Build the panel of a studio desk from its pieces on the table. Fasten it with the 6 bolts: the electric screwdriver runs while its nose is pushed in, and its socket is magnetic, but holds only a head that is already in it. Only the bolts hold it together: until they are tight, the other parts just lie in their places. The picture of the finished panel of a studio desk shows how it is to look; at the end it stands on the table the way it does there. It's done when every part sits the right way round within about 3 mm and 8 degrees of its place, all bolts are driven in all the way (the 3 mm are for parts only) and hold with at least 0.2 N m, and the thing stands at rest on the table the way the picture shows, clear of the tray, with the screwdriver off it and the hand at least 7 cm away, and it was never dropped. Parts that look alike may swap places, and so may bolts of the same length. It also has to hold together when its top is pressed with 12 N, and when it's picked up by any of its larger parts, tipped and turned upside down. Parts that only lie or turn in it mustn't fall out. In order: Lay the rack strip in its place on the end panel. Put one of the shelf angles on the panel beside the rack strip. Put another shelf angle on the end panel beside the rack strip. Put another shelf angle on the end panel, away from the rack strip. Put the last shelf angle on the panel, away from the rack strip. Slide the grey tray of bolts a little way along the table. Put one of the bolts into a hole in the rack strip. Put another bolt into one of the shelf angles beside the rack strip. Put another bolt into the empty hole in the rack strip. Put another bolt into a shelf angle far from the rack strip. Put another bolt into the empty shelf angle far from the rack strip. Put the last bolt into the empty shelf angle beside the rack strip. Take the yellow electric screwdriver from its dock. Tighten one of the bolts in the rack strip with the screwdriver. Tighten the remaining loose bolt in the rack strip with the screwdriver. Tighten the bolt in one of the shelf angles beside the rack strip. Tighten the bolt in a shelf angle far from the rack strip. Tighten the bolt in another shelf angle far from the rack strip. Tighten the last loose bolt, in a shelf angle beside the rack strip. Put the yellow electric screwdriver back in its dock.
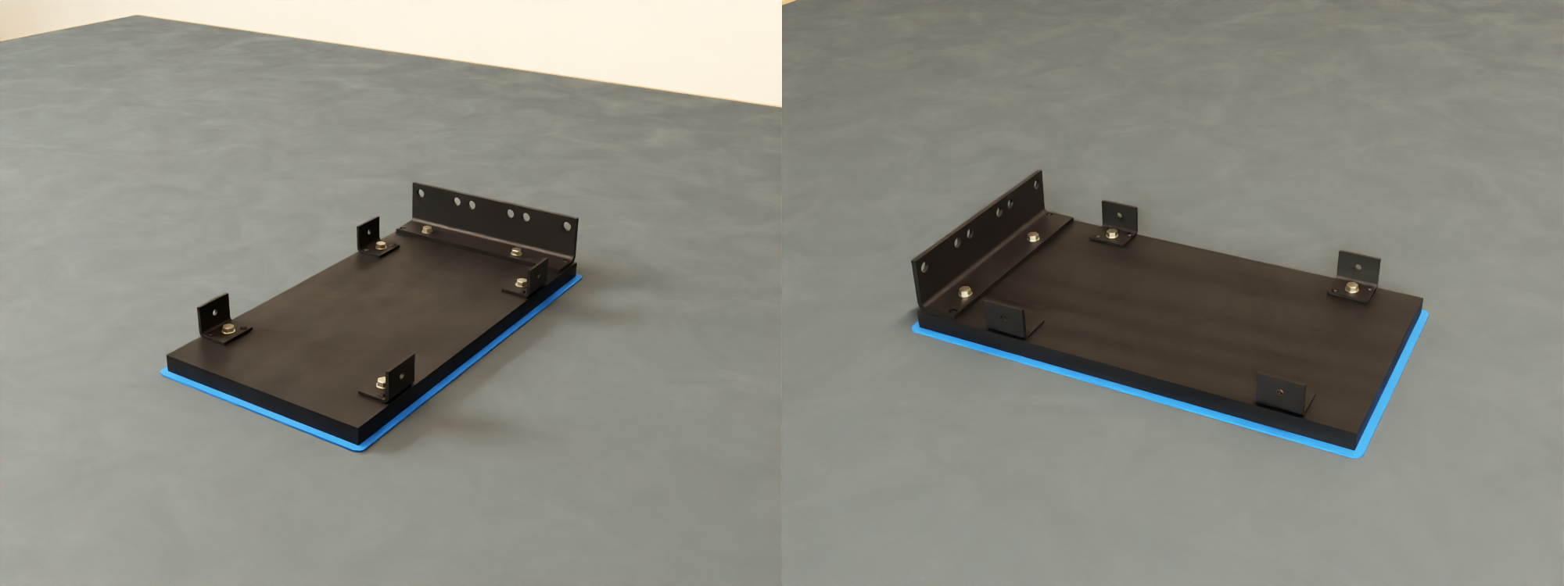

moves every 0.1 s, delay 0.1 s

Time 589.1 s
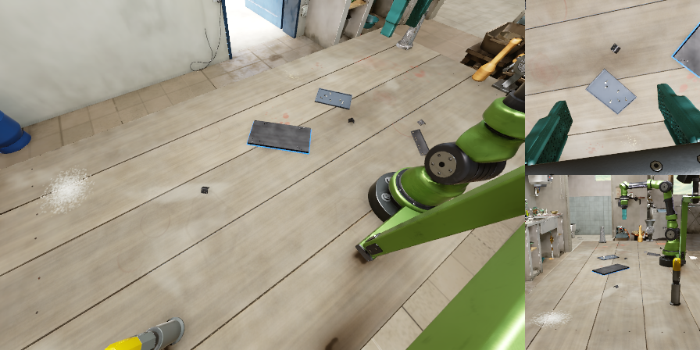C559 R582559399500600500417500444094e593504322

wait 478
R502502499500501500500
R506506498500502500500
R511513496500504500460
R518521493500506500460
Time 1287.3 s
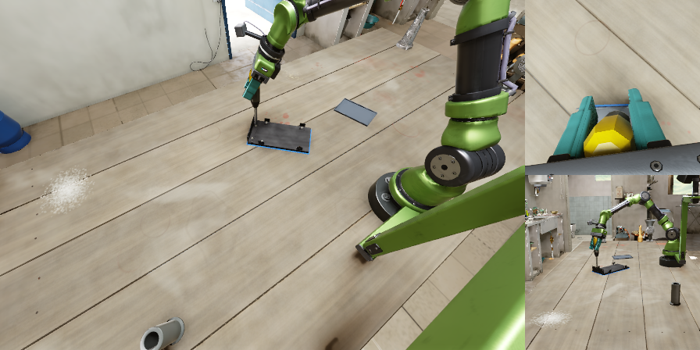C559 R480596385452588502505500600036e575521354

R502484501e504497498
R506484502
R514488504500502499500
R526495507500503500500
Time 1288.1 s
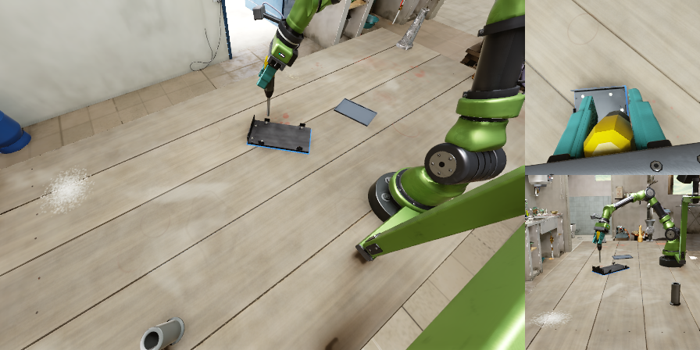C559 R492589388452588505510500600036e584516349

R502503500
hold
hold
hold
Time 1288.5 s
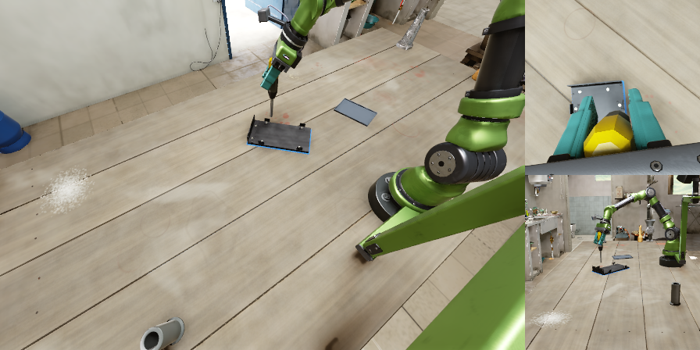C559 R494591389452588505510500599036e585515349

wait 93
R499501501
R497504501
R494506501
R492507501e495506508
R493508501
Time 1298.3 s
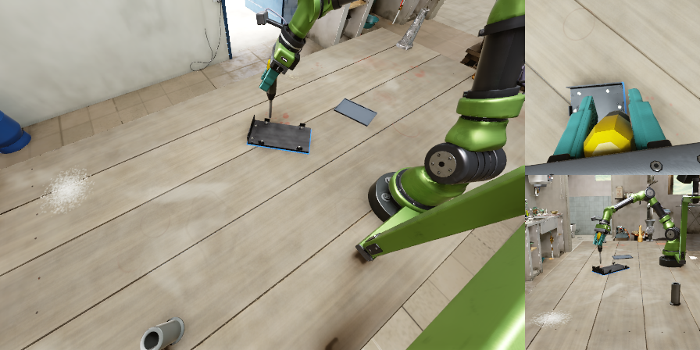C559 R492592389452588505510500600036e584516350

R495508501
R497506501
R499505500
R500504500
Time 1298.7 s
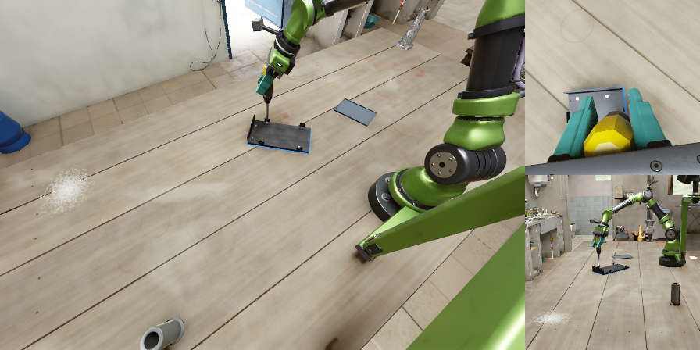C559 R490596390452588505510500600036e582519353

R501503500
R501503500
R500502500
R500502499
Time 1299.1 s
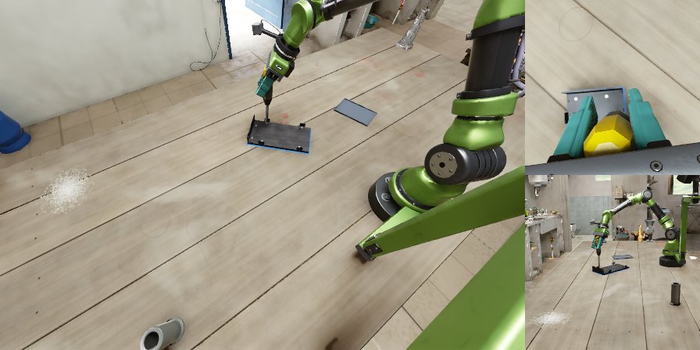C559 R490598390452588505510500599036e582519354

R500503500
R500504500
R500504500
R500505499
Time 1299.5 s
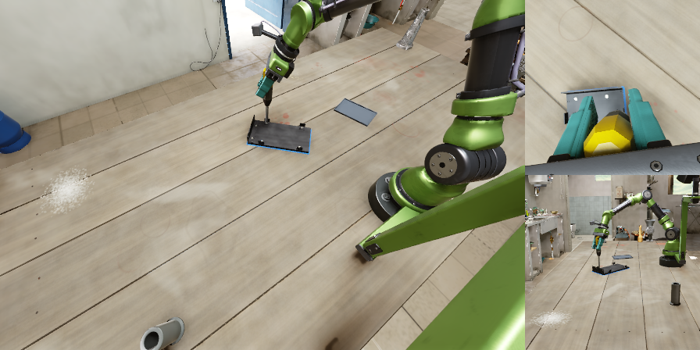C559 R490598389452588504510500599036e581519354

R500505499
R500505499
R500505500
hold
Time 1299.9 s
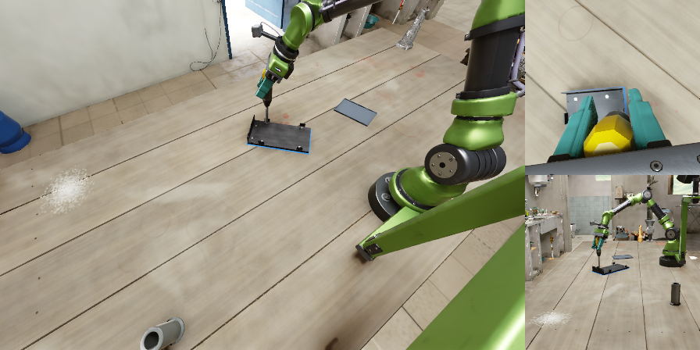C559 R490599389452588505510500599036e581519354

R500504500
hold
R501504500
hold
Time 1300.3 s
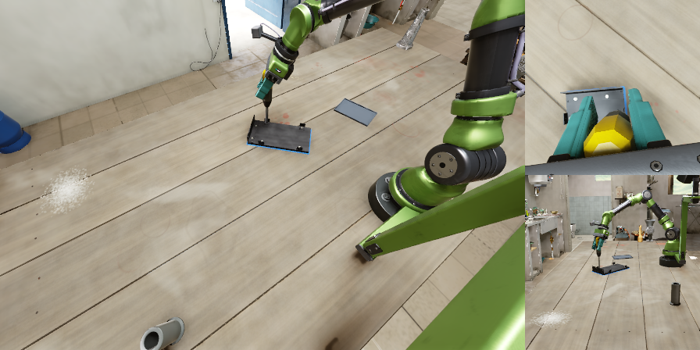C559 R490599389453588505510500599036e581519354

R500504501
hold
hold
R501504500
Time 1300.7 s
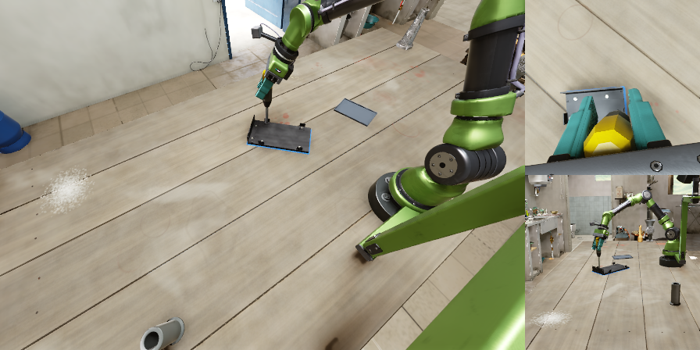C559 R490600389453588504510500600036e581520354

hold
hold
hold
R500504500
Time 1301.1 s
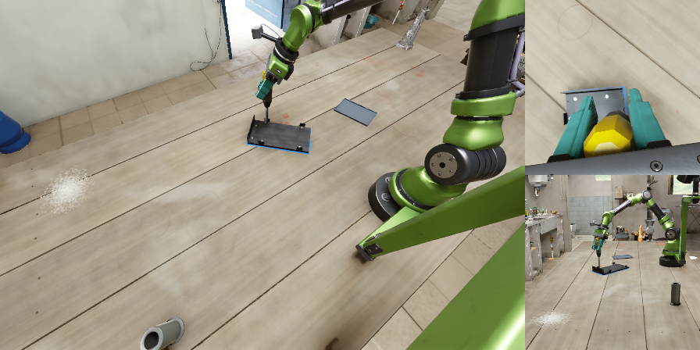C559 R490600389452588505510500600036e581520354

R500505500
hold
hold
hold
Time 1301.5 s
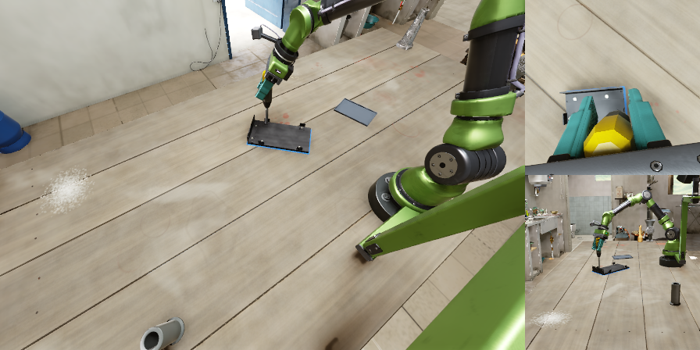C559 R490600389453588505510500600036e581520354

hold
hold
hold
R500504500
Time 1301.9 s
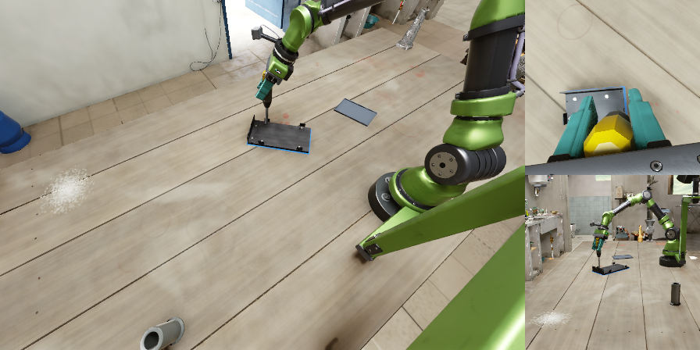C559 R490600389453588505510500600036e581520354

hold
hold
R500504501
hold
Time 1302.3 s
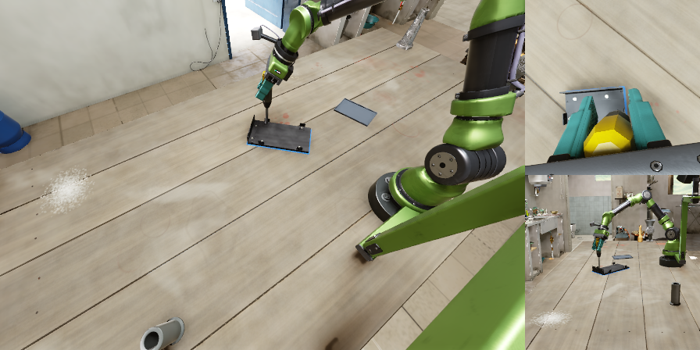C559 R490600389453588505510500600036e581520354

hold
hold
hold
hold
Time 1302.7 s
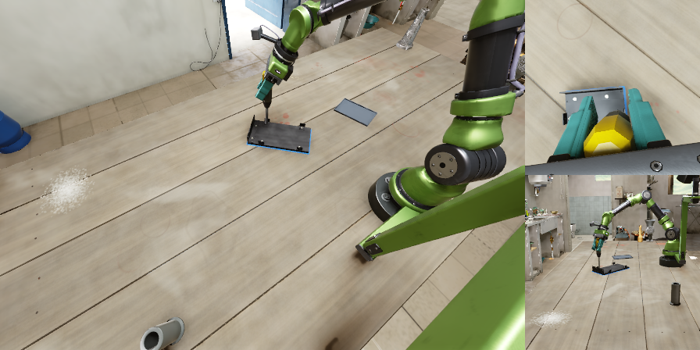C559 R490600389453588504510500600036e581520354

hold
hold
hold
R500502500500498500500
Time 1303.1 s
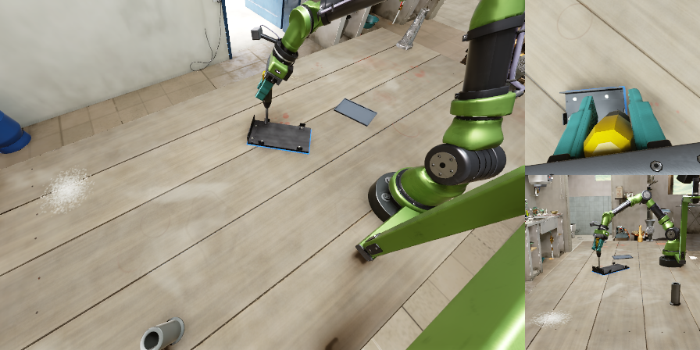C559 R490600389453588504510500600036e581520354

R501499499500494500500
R501498499
R501498501500502500500
R500498501500502500500
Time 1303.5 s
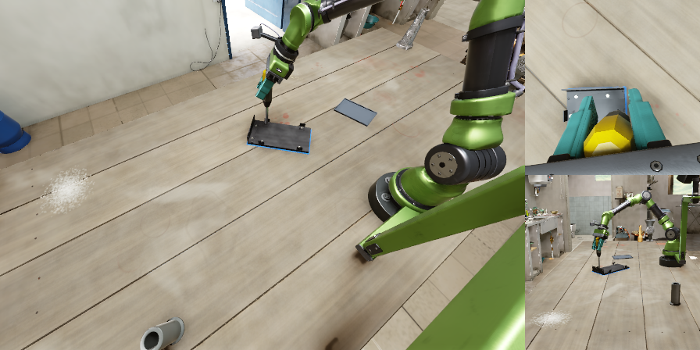C559 R490600389452588502505500600036e582520355

R500497499500496500500
R500496499
R501496500500503500500
R501496501
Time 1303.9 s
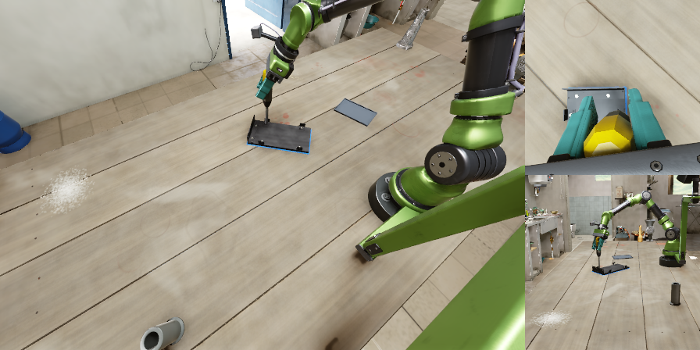C559 R490599389452588501503500600036e582521355

R500496500500500500500
hold
R500498500500499500500
hold
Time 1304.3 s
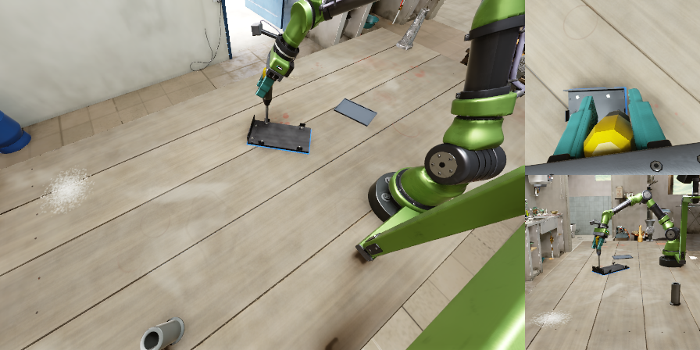C559 R490598389452588502506500600036e582520354

hold
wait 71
R500497500
R500492500
R500487500
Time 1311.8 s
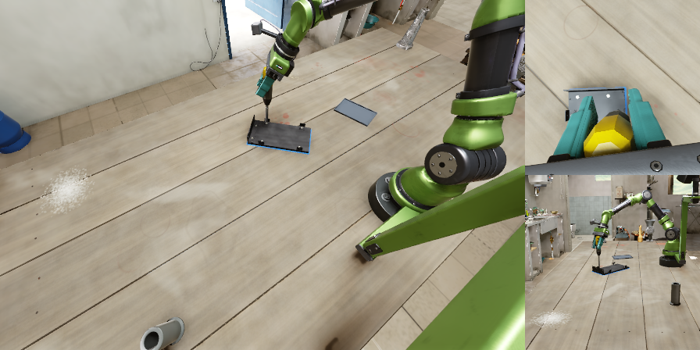C559 R490597389452588502505501600036e582520354

R501485500
R503484499e505496496
R507484498
R520487496500501500500
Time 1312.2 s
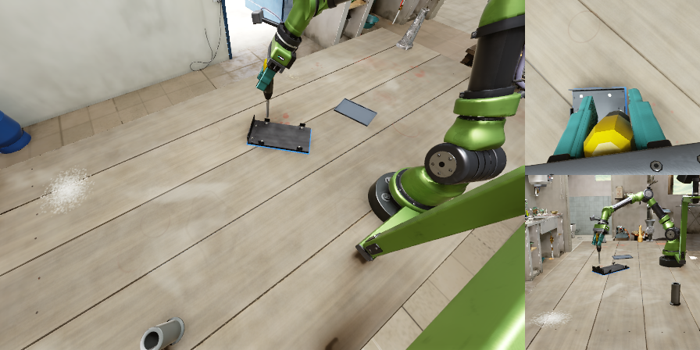C559 R491591389452588502505500600036e583518352

R538493493
R549498492500502499500
R551500491500502499500e529484470
R548501490
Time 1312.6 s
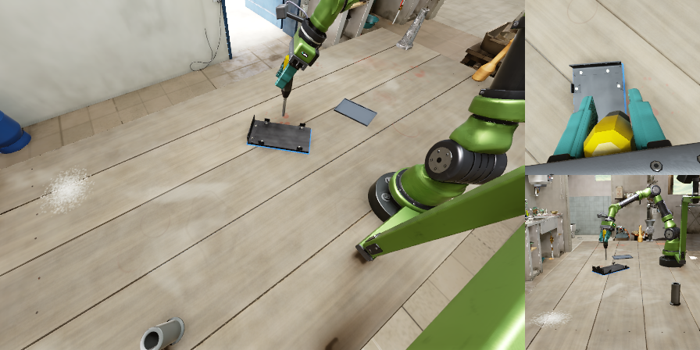C559 R507588386452588504508500600036e593512344

R545501491499501499500e509486461
R536502493499502499500
R526503495e494492473
R516504497500500500500
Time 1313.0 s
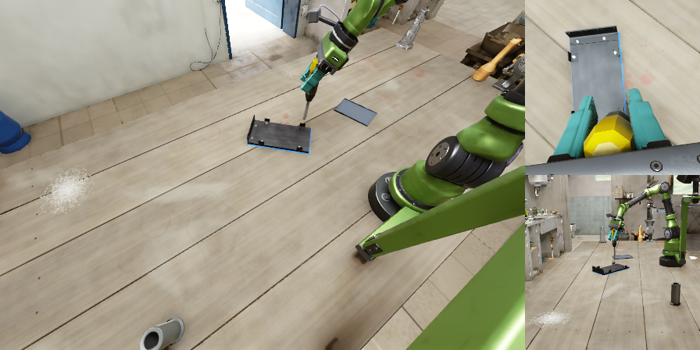C559 R525589383453588505510500599036e599506329

R507504499
Re497500499
R500501500
hold
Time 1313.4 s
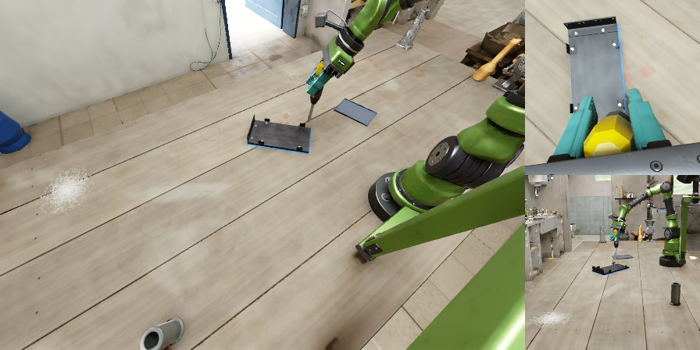C559 R528591383453588504510500600036e597505325

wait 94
R499500500
R497502500
R495505501
R493508501e498502508
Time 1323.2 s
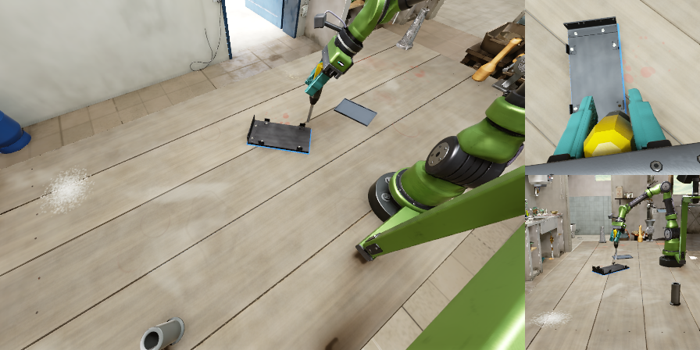C559 R527591383453588505510500600036e597505326

R493509500
R494509500
R496508500
R499506500
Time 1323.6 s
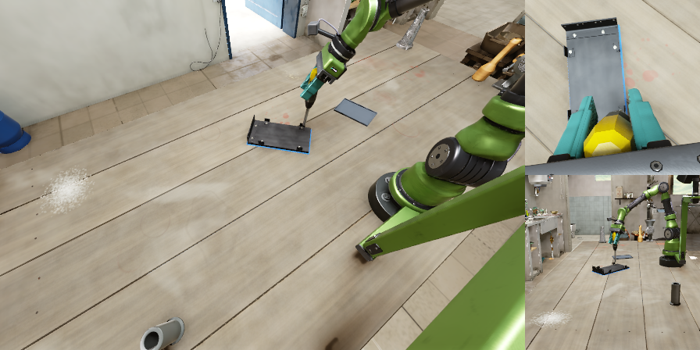C559 R524595383453588504510500600036e597506330

R500504500
R500503501
R500502500
R500502500
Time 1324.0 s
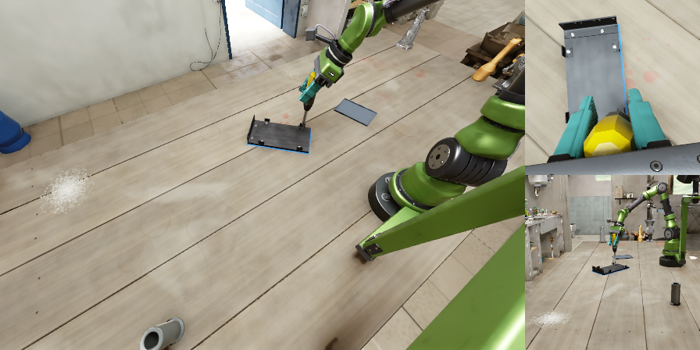C559 R524598383453588505510500600036e597507332

R500502500
R500503500
R500504500
R500505500
